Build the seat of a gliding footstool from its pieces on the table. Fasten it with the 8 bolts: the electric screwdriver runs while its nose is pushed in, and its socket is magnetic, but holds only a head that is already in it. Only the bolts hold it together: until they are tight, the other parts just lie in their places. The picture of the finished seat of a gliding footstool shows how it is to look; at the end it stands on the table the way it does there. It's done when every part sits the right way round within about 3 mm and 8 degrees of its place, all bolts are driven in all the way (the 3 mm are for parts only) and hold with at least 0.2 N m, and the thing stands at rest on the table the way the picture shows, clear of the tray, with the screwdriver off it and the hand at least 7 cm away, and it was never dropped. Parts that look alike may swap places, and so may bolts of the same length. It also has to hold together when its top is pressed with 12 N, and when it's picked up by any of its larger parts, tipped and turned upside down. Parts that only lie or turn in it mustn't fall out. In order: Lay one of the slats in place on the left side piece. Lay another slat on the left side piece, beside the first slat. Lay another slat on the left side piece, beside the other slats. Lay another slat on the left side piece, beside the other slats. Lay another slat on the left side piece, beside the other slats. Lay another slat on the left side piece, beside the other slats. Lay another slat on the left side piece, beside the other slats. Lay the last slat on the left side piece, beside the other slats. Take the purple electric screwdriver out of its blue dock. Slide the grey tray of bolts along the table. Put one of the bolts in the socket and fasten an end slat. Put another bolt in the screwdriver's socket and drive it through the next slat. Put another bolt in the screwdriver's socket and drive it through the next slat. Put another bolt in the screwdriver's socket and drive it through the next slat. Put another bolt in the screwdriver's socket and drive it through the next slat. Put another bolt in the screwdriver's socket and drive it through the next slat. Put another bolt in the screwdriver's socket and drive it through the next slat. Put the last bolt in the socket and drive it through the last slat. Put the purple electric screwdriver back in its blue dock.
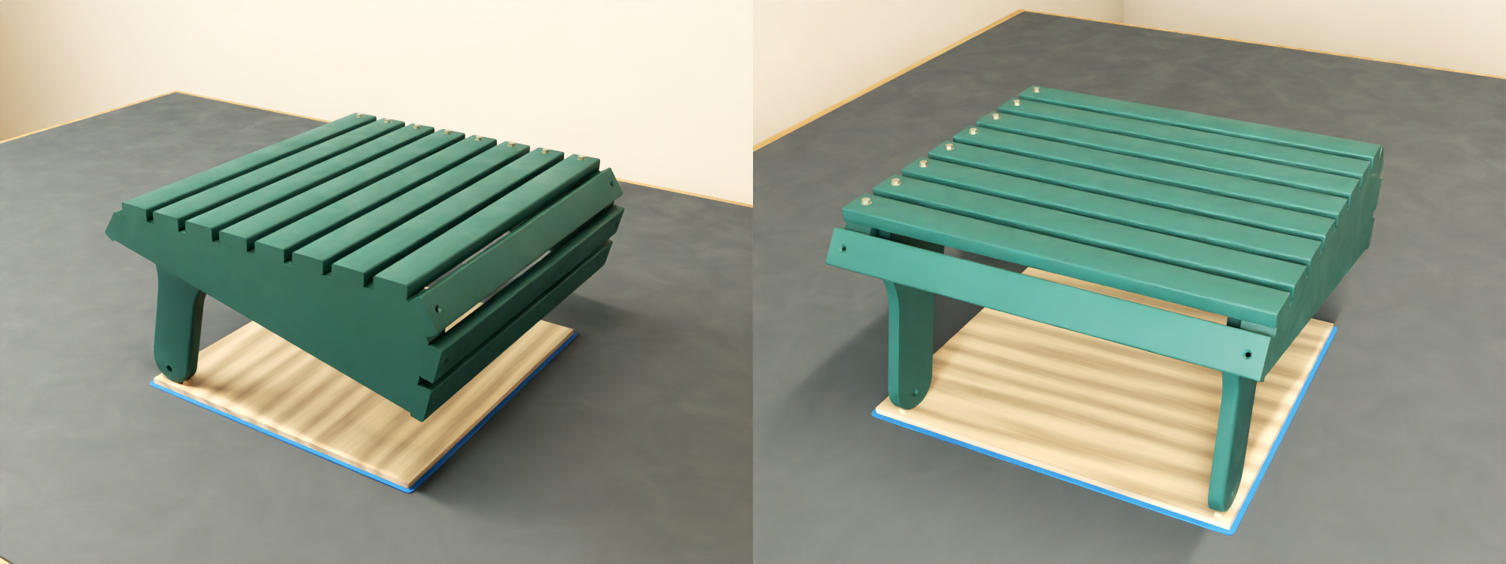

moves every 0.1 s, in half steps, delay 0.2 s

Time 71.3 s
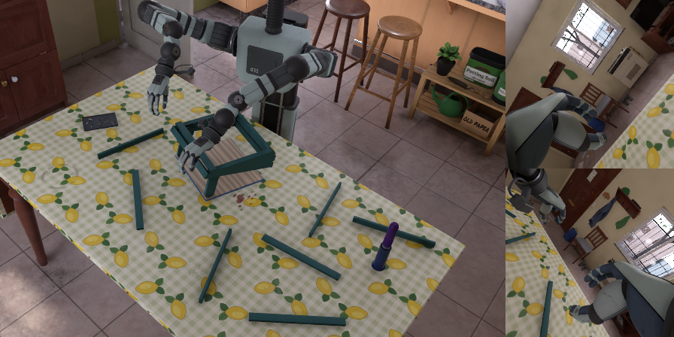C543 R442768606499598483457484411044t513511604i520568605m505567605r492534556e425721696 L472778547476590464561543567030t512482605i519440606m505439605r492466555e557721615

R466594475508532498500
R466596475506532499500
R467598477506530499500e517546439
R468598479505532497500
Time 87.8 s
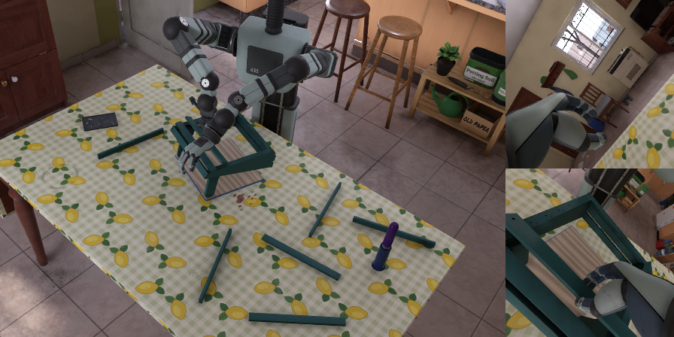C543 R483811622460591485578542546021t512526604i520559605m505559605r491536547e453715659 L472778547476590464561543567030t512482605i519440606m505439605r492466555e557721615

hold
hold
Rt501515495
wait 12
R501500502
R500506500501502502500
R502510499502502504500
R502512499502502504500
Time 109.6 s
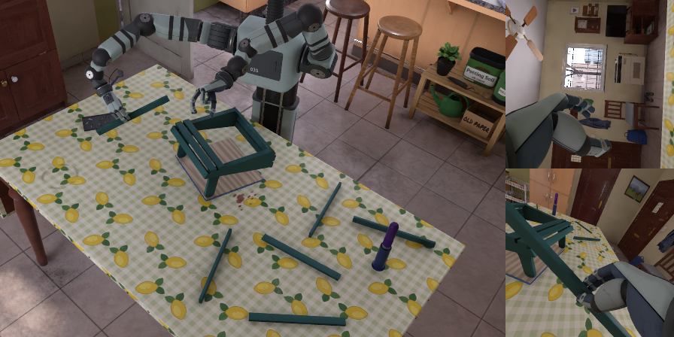C543 R403807646545589511531496405005t513531605i520549605m505549606r492536547e417740710 L482746582489569428585543529050t512492605i520430606m505430605r492466555e566688641

R541452453514522475500 L525478516486534491500
R544454451514522475500 L522484511487534493500
R548456449515524474500 L517488507487534493500
R551458447515526474500 L515492503487532493500
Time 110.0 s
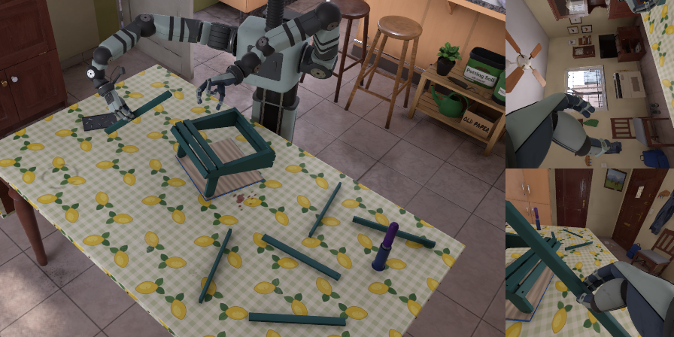C543 R411797637563577510514502401005t513531605i520549605m505549606r492536547e417740708 L487740586477562425592538503050t512492605i520430606m505430605r492466555e580685640

R557460446516526475500 L511494499488530495500
R562460446516526475500 L507498496489528497500
R568462445516526475500 L503504489490524499500
R572466443516526475500 L499510485493520499500
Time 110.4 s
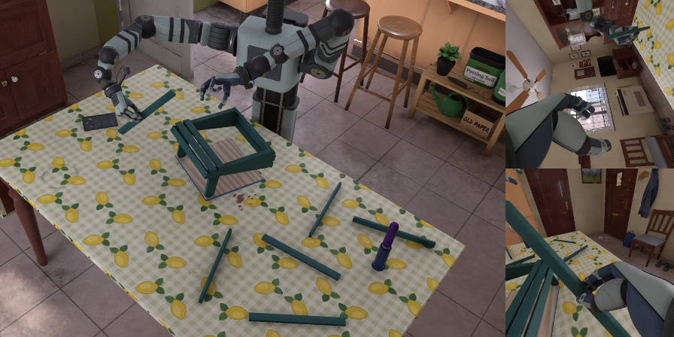C543 R422788625577563506498512401005t513531605i520549605m505548606r492536547e417741707 L488739587462556427592534479050t512492605i520430606m505430605r492466555e591688635

R573466442517526477500e499516485 L493514479
R576464443518526479500 L490516481
R581462443516528480500 L492510489
R585460443516528480500
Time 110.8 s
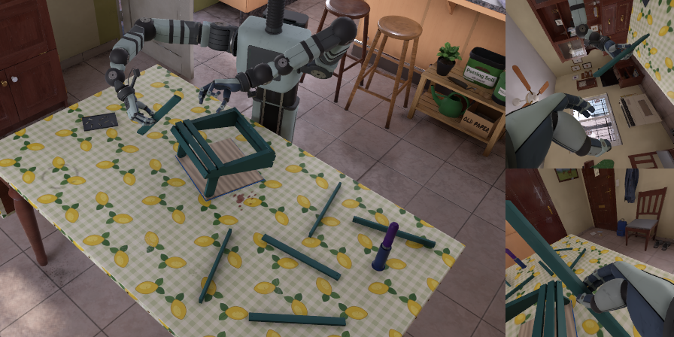C543 R437781612587549498483527405005t513531605i520549605m505548606r492536547e417743706 L487741583455554429589532467050t512492605i520430606m505430605r492466555e593692629

R589458445516528483500
R589458445517528484500 L506498503
R590456447515528485500
R586456449514528488500
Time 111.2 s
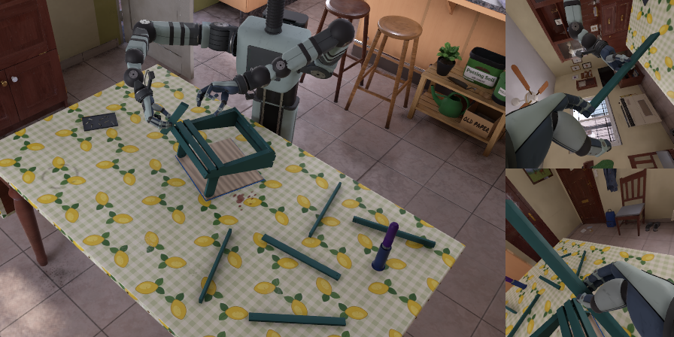C543 R454772600591538485469541414005t513531605i520549605m505548606r492536547e418743701 L486742582455554429589532467050t512492605i520430606m505430605r492466555e591693628

R577454454511524492500
R566454458508520493500e522480445
R555460463505514497500t501520492
R545466469504510498500
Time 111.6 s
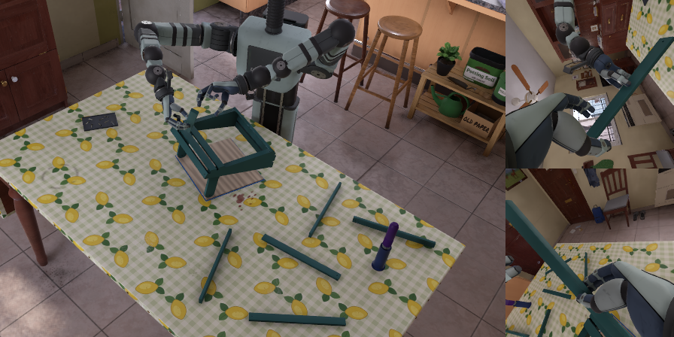C543 R469765590591533474459550424005t513531605i520549605m505548606r492536547e421739691 L486742582455554429589532467050t512492605i520430606m505430605r492466555e591693628

R534468475
R525476482
R514486492
hold
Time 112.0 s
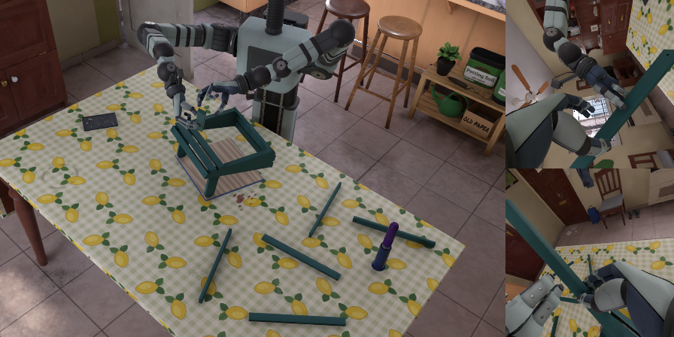C543 R479757582589532468455554429005t513531605i520549605m505548606r492536547e425735682 L486742582455554429589532467050t512492605i520430606m505430605r492466555e591693628

R502498504500502500500
hold
R501498502
hold
